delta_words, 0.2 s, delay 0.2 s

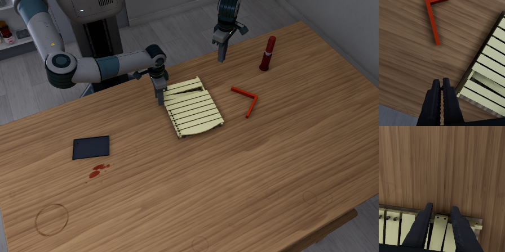R -116 1096 902, 1 100 0, -35 0 94, 36. L 160 966 1033, 0 100 0, -53 0 -85, 6. Base. Camera 1133, 2 82 57, 100 -2 0

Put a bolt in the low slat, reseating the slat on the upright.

R right 1 away 1 tipaway 0 close 3 L right 0 tipaway 0 close 3 B500500500
